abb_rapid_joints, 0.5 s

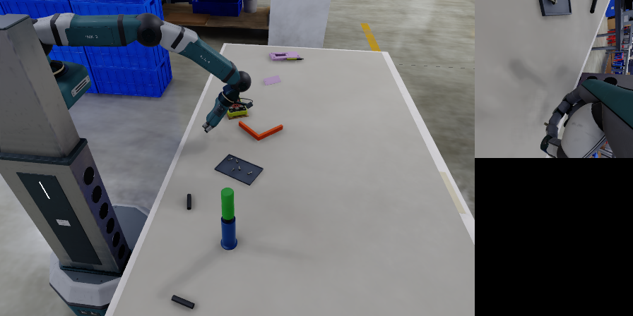R joints 72 84 48 89 115, 242 -472 791, 42 47 -78, -89 39 -24, 0, tips 18 38 106, 20 52 108, 7 44 67. Torso joints 710. Base. Camera -795 -724 1551, 74 10 -66, 13 -99 0
MoveAbsJ [71.6,83.5,47.6,88.8,115.5], vmax, fine, tool0;
g_MoveTo 0.0;
Set_thumb [18.1,38.1,106.1];
Set_index [19.6,51.8,107.6];
Set_middle [6.6,43.9,67.0];
Set_torso [710.3];
Set_base [0.0,0.0,0.0];

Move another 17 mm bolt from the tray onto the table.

MoveAbsJ [71.8,84.5,46.8,88.5,115.7], vmax, fine, tool0;
Set_thumb [18.7,40.3,106.2];
Set_index [19.2,48.7,105.0];
Set_middle [6.6,43.7,66.3];
Set_base [0.1,0.0,0.0];
